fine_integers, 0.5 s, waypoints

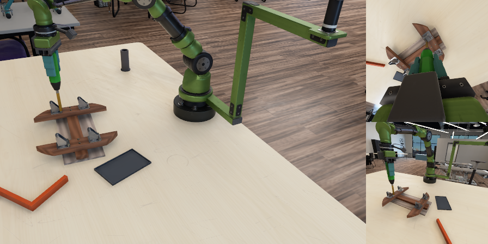R 483 -134 209, 0 0 -100, -50 -87 0, 34. Camera 602 977 674, -42 -74 -54, -88 47 3
48323,-13441,20933,-30359,8059,0,3363

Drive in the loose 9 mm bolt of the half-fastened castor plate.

48470,-13354,21028,-30356,8058,18,0
